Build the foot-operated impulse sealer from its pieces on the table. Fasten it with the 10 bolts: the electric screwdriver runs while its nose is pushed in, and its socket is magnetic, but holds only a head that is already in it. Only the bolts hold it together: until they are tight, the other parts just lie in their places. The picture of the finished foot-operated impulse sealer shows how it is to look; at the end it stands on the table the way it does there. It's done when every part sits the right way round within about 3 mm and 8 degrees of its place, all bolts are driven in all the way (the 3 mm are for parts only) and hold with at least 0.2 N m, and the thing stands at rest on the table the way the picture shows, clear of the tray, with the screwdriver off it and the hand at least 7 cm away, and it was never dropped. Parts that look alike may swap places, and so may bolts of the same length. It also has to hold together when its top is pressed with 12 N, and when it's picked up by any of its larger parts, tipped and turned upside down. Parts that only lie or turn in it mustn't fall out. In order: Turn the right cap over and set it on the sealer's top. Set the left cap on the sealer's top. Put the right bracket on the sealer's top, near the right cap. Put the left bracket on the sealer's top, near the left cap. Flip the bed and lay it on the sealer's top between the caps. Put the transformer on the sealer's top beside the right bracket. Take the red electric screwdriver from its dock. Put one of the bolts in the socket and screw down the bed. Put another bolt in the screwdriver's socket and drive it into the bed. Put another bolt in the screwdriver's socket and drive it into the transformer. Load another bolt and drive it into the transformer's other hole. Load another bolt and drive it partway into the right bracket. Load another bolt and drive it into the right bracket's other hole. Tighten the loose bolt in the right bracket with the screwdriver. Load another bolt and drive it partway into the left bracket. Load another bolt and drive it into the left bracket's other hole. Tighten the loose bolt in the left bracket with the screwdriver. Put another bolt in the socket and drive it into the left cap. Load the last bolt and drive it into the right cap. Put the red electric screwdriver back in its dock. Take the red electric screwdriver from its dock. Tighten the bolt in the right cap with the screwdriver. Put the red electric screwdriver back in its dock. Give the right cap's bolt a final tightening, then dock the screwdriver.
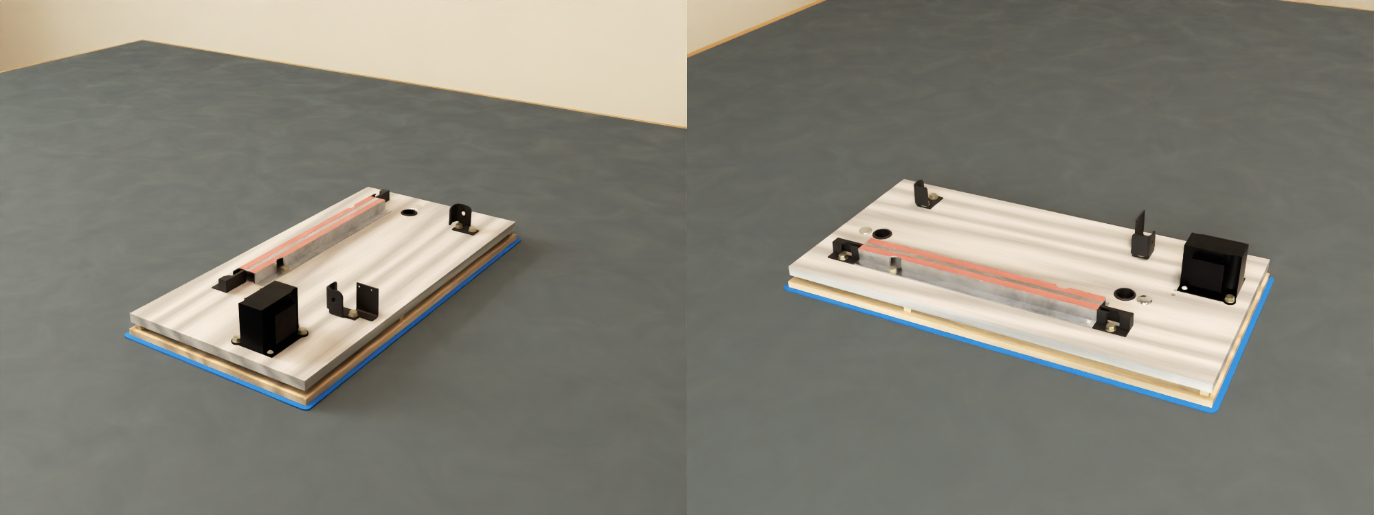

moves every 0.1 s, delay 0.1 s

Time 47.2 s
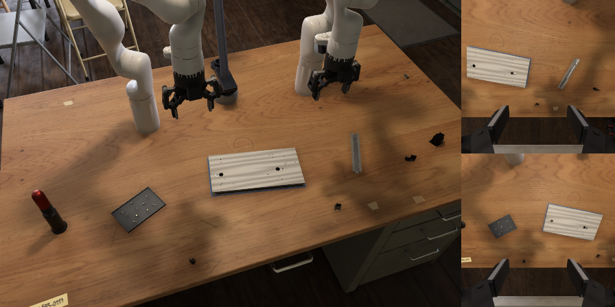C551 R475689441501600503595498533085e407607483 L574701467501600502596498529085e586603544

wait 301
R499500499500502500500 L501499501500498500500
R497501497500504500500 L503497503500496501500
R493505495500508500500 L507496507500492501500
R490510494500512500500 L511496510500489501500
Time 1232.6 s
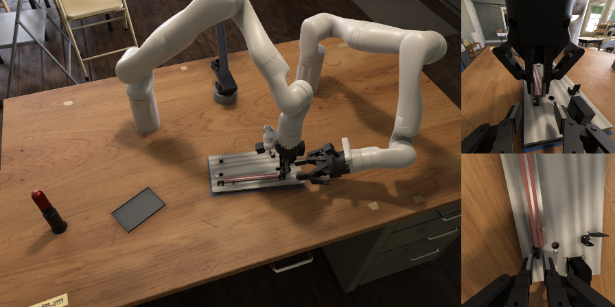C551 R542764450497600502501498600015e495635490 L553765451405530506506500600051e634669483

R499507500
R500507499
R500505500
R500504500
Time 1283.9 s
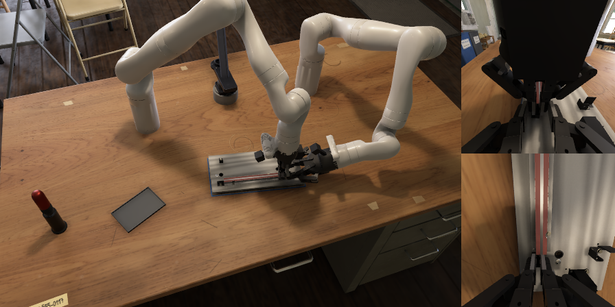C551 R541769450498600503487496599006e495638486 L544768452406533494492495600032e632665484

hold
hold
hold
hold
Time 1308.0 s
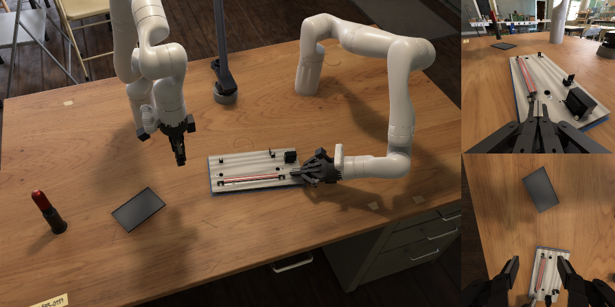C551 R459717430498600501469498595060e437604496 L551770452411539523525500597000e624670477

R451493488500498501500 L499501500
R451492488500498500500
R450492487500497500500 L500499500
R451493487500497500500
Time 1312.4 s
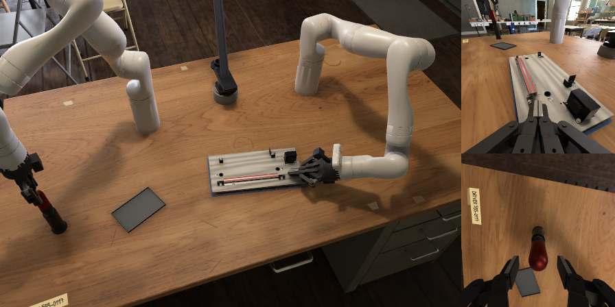C551 R364732406497600501452498588060e412617459 L550770452411539523525500597000e623670477

R500523500
R500519499
R500513499
R500507500
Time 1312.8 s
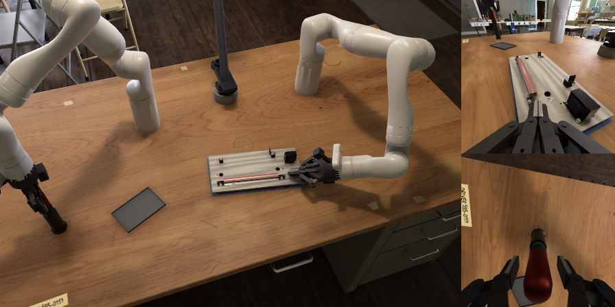C551 R364741406497600501452498588060e411620455 L550770452411539523525500597000e623670477

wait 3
R500500500
hold
hold
R500500500500500500460
R500500500500499500460
R500500500500499500460
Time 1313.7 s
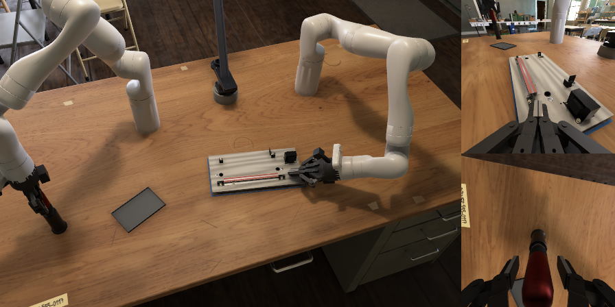C551 R364742406497600500452498588060e411620454 L550770452411539523525500597000e623670477

R500500500500500500500
R500500500500500500460
R500500500500500500490
R500500500500500500490
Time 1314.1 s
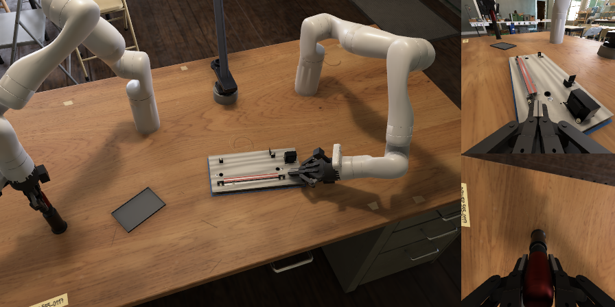C551 R364742406497600500451498587033e411620454 L550770452411539523525500597000e623670477

R500500500500500500490
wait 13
R500498500
R500494500
R500487500
R500478500
R501469500
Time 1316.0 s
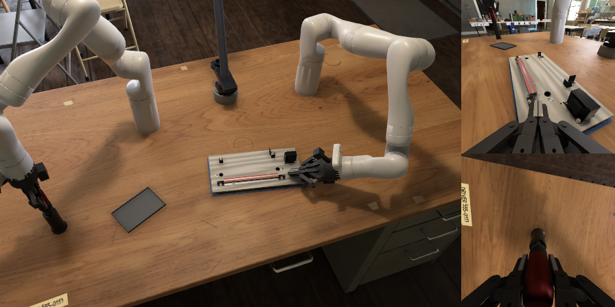C551 R364739407497600500451498587033e411620455 L550770452411539523525500597000e623670477

R501462500
R502457500
R505456501500501500500
R512458502500501500500
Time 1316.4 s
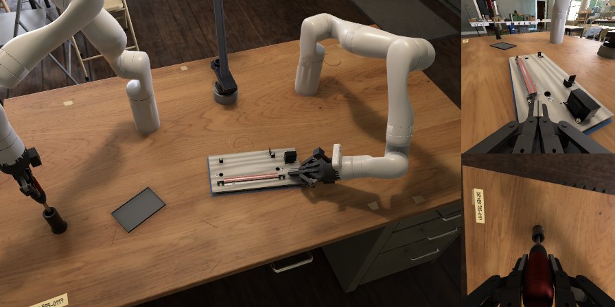C551 R365723407497600500452498587033e413615462 L550770452411539523525500597000e624670477

R519463505501502500500
R529471507501503500500
R538478509500503500500
R545486510500503500500e521489525
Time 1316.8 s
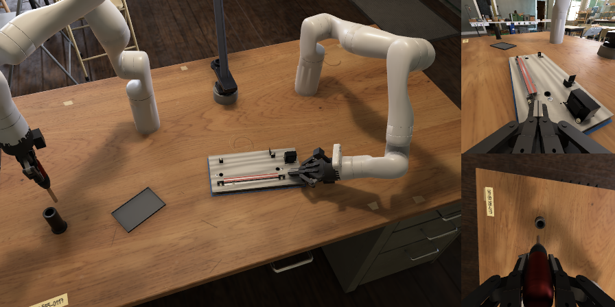C551 R375708409497600500455498589033e418611470 L550770452411539523525500597000e624670477

R547490511500504500500
R548495512501504500500
R548496512501504499500
R548497512501504499500
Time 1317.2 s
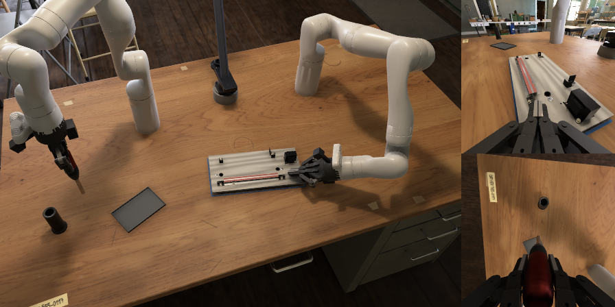C551 R395705413496600500460498592033e426606482 L550770452411539523525500597000e623670477

R547498512500504500500
R548500512500504500500
R548501513500504500500
R549501512501503500500
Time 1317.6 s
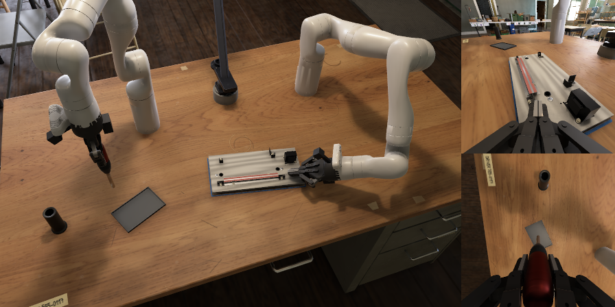C551 R415705418497600500466498594033e429604492 L550770452411539523525500597000e624670477

R549502511500503499500
R549503511500504499500
R548502511500504500500
R548503512501503500500
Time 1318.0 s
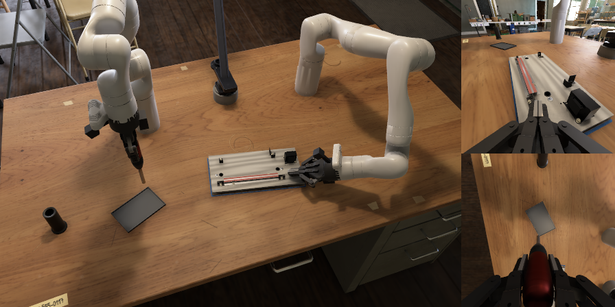C551 R437706423497600500471499596033e430603497 L550770452411539523525500597000e623670477

R548505513501503499500
R549506513500504499500
R549505512500504500500
R549505512500504500500
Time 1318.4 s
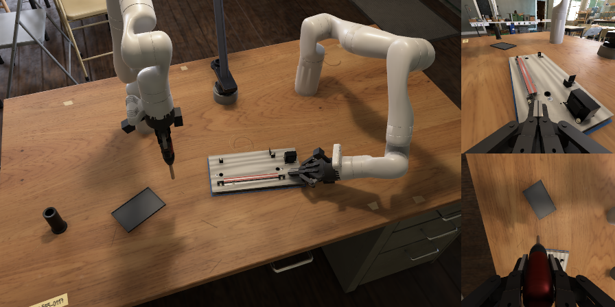C551 R458709428497600501477498597033e434603498 L550770452411539523525500597000e623670477

R549506511500504500500
R549506511500504499500
R549506511500503499500
R549506512500503499500
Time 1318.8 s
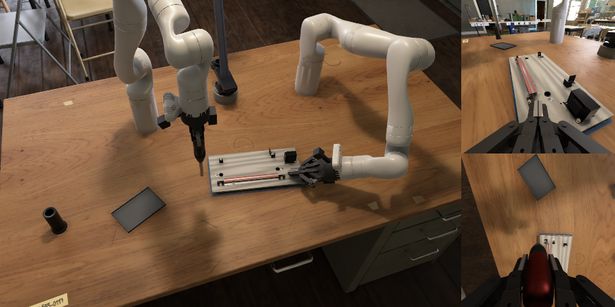C551 R479711432497600502483498598033e441604496 L550770452411539523525500597000e623670477

R549507512500504500500
R549509512500504500500
R549510512500504500500
R547509512500504499500
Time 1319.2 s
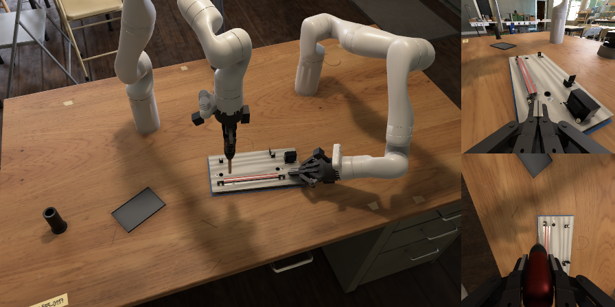C551 R500715437497600502488498599033e452608494 L550770452411539523525500597000e623670477

R547508513500504499500
R547509513500504499500
R547512513500503500500
R544514512500503500500
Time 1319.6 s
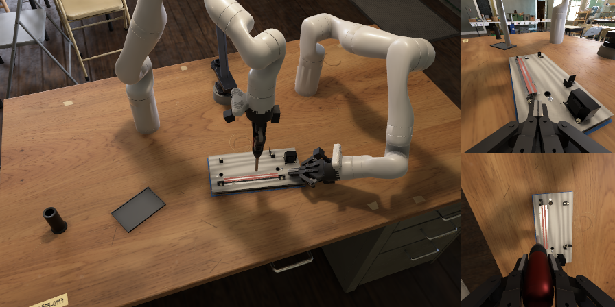C551 R521719443497600502495498600033e464613492 L550770452411539523525500597000e623670477

R541514511500504499500
R536515509500503499500
R530515507500502499500
R521513505500502500500
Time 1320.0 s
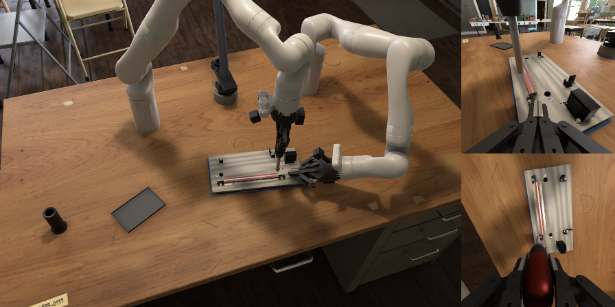C551 R537726447497600502499498600033e477620492 L550770452411539523525500597000e623670477

R514510504500502499500
R508507501
R505504500
R502501500500500500500
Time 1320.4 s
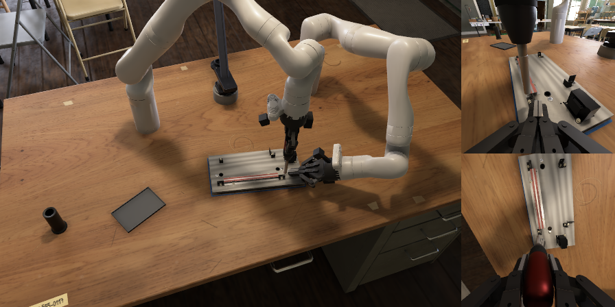C551 R543730448498600502501498600033e483624491 L550770452411539523525500597000e624670477

hold
R500499500
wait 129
R499500500 L499501500
R498502500 L498501500
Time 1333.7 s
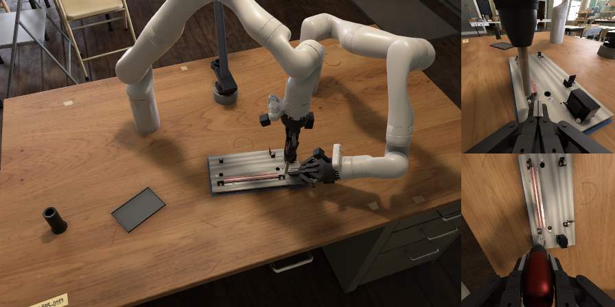C551 R543731448498600502501498600033e483625491 L550770452411539523525500597000e624670477

R497503500 L497502501
R497504500 L496502501
R497505500 L496502502
R497506500 L495501501
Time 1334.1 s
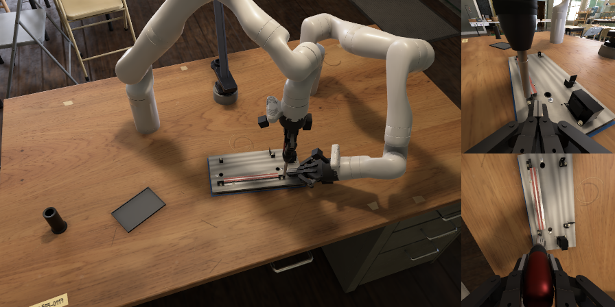C551 R542733448498600502501498600033e483624491 L548771452411539523525500597000e623670477

R497505500 L496501501
R498505500 L497501501
R499504500 L498502501
R500503500
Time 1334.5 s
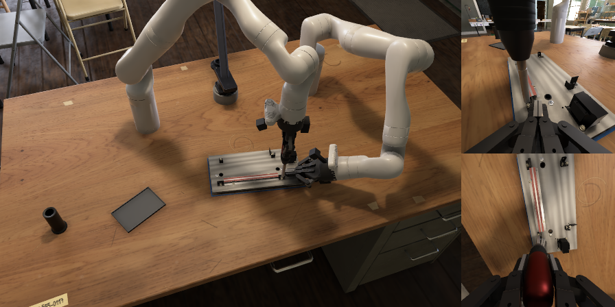C551 R541735448498600502501498600033e483625491 L547772453411539523525500597000e623670476

L497502501
R501501500
hold
L496502501
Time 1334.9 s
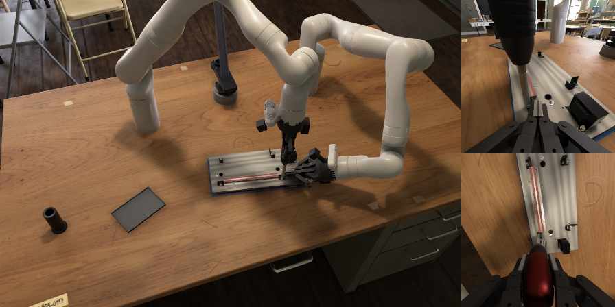C551 R541736448498600502501498600033e484625491 L547772453411539523525500597000e623670476

hold
hold
hold
hold
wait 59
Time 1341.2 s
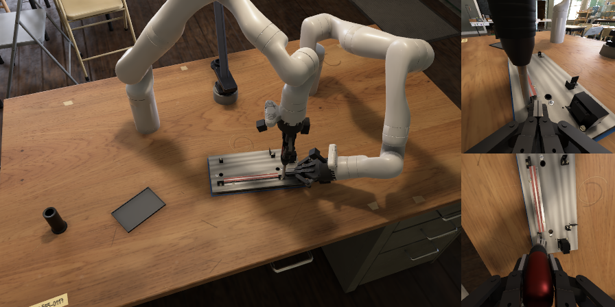C551 R541736448498600502501498600033e484625491 L547772453411539523525500597000e623670476

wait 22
R499500500500500501500
R499501500
R500503500
R500503500
R500503501
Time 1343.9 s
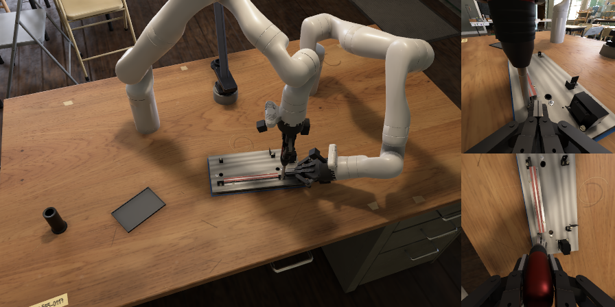C551 R541737448497600502501498600033e484626491 L547772453411539523525500597000e623670476

L495502501
R500500501
R500500500
R501500500
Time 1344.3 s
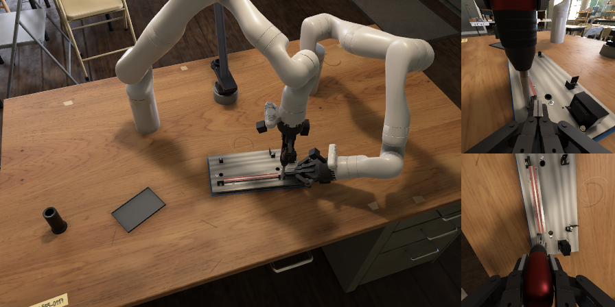C551 R541738448497600502501498600033e485626491 L547772453411539523525500597000e623670476

R501500500
R499501501
hold
R498500500
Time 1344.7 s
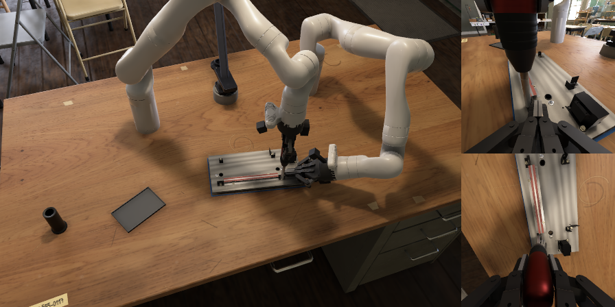C551 R541738448497600502501498600033e485626491 L547772453411539523525500597000e623670476

R499500499
hold
R501500499
hold
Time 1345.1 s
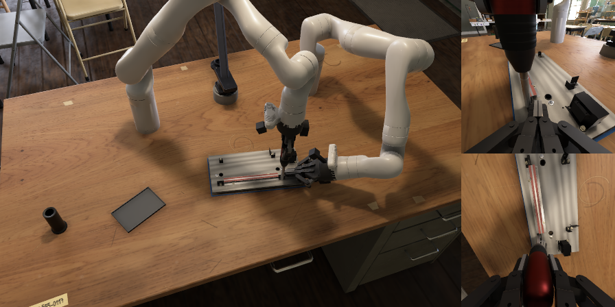C551 R541739448497600502501498600033e484626491 L547772453411539523525500597000e623670476

R501500501
R500500501
R499500501
R499500500
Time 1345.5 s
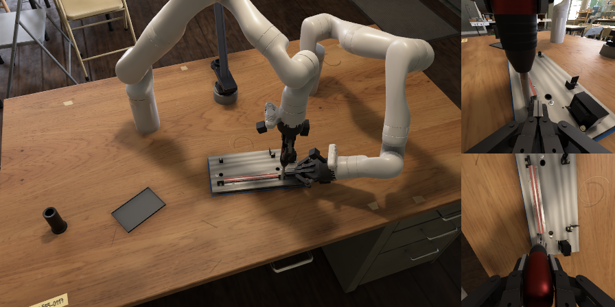C551 R541739448497600502501498600033e485626491 L547772453411539523525500597000e623670476

R499500499
R500501499
R500502500
R500503500
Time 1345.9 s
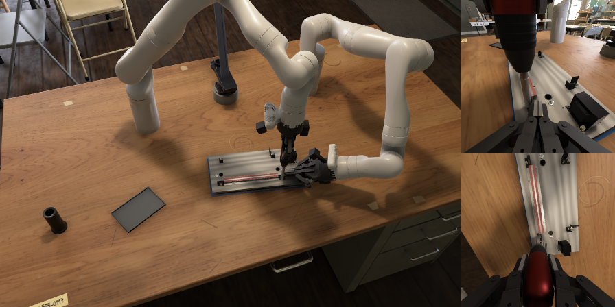C551 R541739448497600502501498600033e485626491 L547772453411539523525500597000e623670476

R500504501
R500505501
R500506501
R500506500
R500506500
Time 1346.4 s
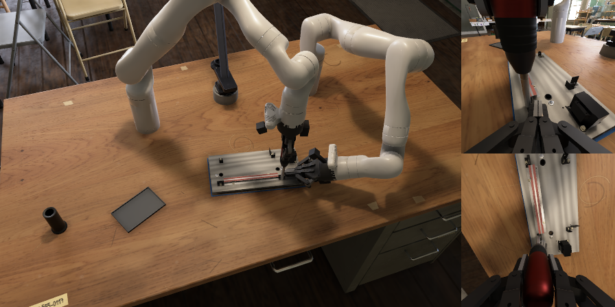C551 R541739448497600502501498600033e485626491 L547772453411539523525500597000e623670476

R499506500
R499505500
R500505500
hold
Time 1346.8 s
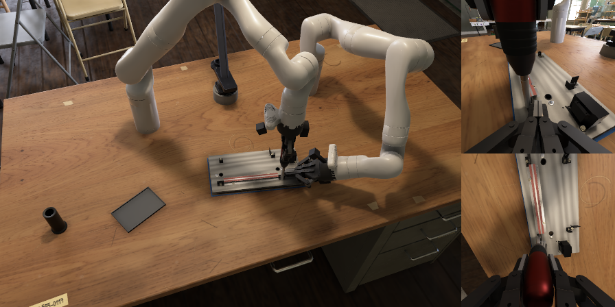C551 R541740448497600502500498600033e485626490 L547772453411539523525500597000e623670476

hold
hold
hold
R500506501
hold
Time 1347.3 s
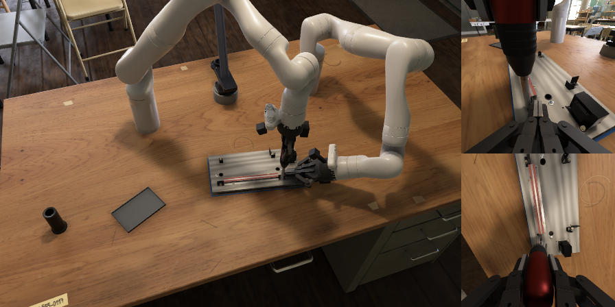C551 R541740448497600502501498600033e485626490 L547772453411539523525500597000e623670476

hold
hold
hold
hold
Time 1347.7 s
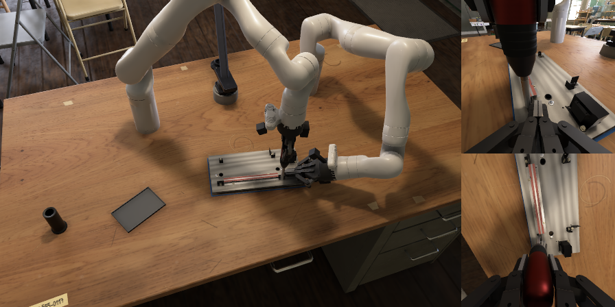C551 R541740448497600502501498600033e485626491 L547772453411539523525500597000e623670476

hold
hold
hold
hold
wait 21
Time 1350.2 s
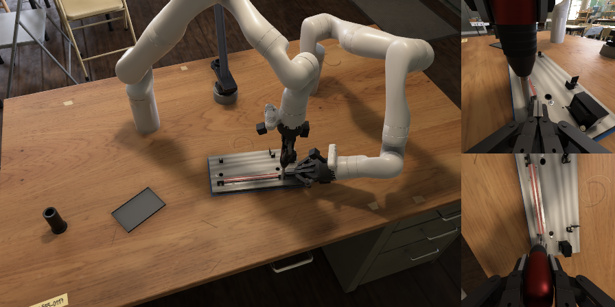C551 R541740448497600502501498600033e485626491 L547772453411539523525500597000e623670476

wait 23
R500505500
R500503500
R500502500
R500499500
R500495500
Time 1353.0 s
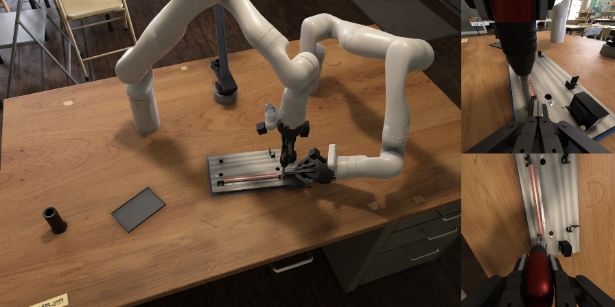C551 R541739448497600502501498600033e485626490 L547772453411539523525500597000e623670476

R500490500 L496501501
R501485500 L497500501
R503481500 L500499500
R503485500 L503498500e497499499
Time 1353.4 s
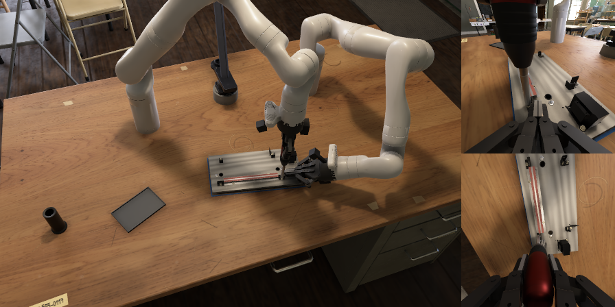C551 R541736448497600502501498600033e484625491 L547772453411539523525500597000e623670476

R503488499 L506497499
R502490498 L508497498
L506498498
L503498499
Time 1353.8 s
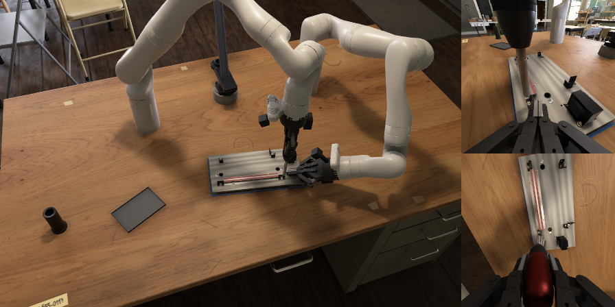C551 R542731448497600502501498600033e484625491 L549771452411539523525500597000e622669477

hold
hold
hold
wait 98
R497496500 L503498500
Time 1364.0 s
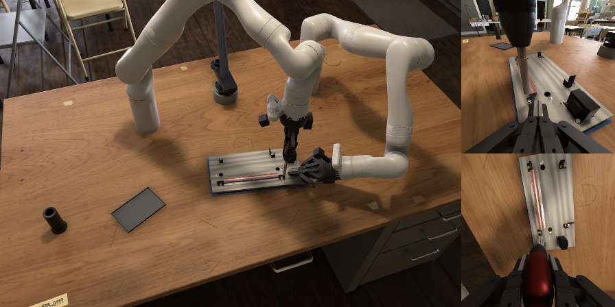C551 R542731448497600502501498600033e483625491 L550770452411539523525500597000e623669477

R493492499 L506495498
R484486496499499500500 L511490497500500499500
R475483493500497500500 L515486497
R465481490500496500500 L520480498499500496500
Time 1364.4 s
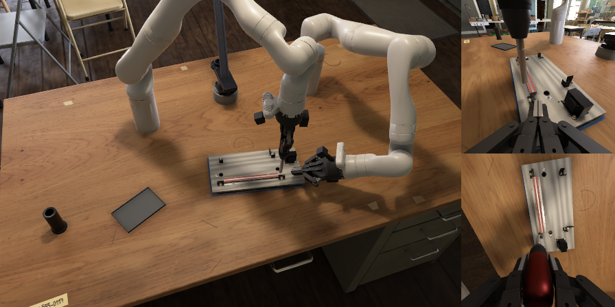C551 R538727447497600502500498600033e481622492 L553767451411540523525500597000e623668478

R458482489500496500500 L523476499498500492500
R454484489500496500500 L525473503497500488500
R452486488500497500500 L527476508497500485522
R451488487500497501500 L527477511497500483500
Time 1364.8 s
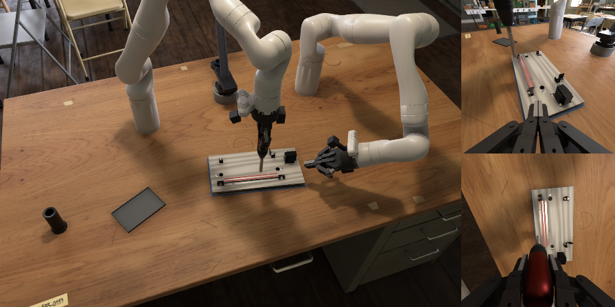C551 R519720442497600501494499600033e468614493 L564757452417552521525500597000e623655484

R451489487500496501500 L527480514497500482530
R451491488500496500500 L527483516496500481500
R452492489500496500500 L528485519496500481500e471457531
R451493489500496501500 L527486520496501481500
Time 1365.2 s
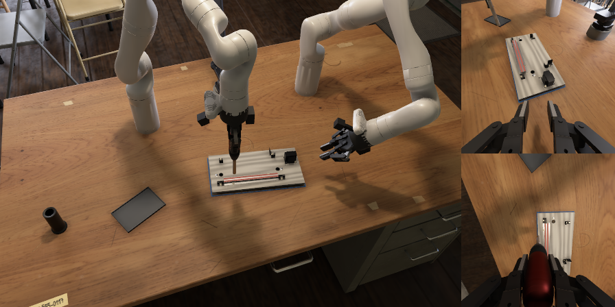C551 R498716437497600501488499599033e454608494 L576749457434573517524499597030e615635497

R451493488500496501500 L529488521496500481500
R450494488500496500500 L529490522496500480500
R450495488500496500500 L529492523497500480500
R450494487500496500500 L528492521497500481500
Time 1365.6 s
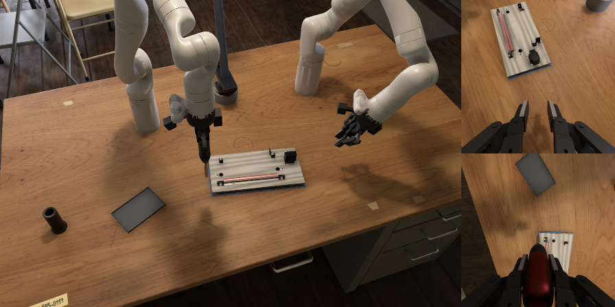C551 R477714433497600501482498598033e443605496 L590744466456589512523499597030e603619511

R451494487500496501500 L528494520496500481500
R452494487500496501500 L527495518496500481500
R451496488500496501500 L527497518497500482500
R450495487500497500500 L524498515497500485500
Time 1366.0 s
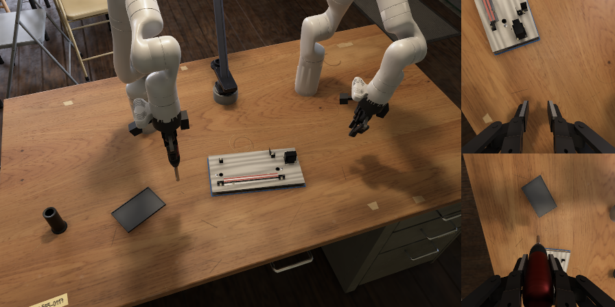C551 R455712428496600501476498597033e435603497 L603741474482598506522499597030e594610525

R450496488500497500500 L519498511498500488500
R450495488500496500500 L512498507499500491500
R451495487500496500500 L508499505499500494500
R451496486499496501500
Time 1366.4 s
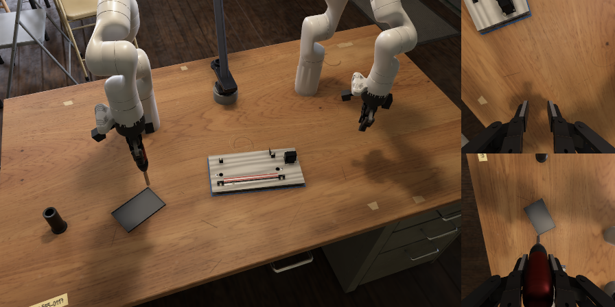C551 R434710423497600501470498595033e431603496 L611740479497600502522498598030e589607532

R450498487500496501500
R450499488500496500500
R451499488500496500500
R451500488500497500500
